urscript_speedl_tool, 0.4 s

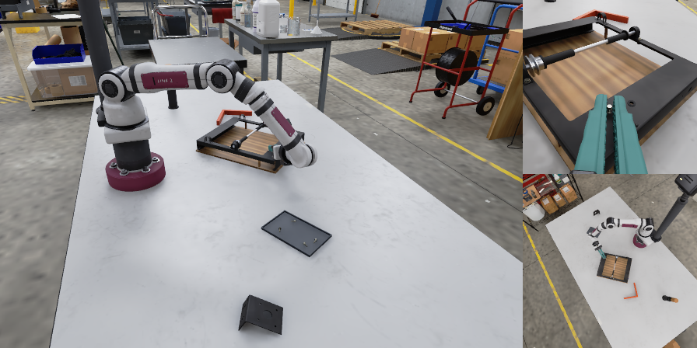R 47 515 1016, -28 36 89, 96 1 30, 6. Camera 575, 1 52 86, 100 -1 0

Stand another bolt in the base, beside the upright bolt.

speedl(in_tool([-0.003, 0.000, 0.000, 0.00, 0.00, 0.00]), a=5)
rq_move(237)
